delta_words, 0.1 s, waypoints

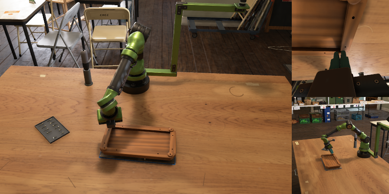R -141 763 784, -4 90 43, -99 3 -17, 6. Camera 830, 1 61 79, 100 -1 0

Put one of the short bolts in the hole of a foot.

R up 1 tipaway 0 close 6
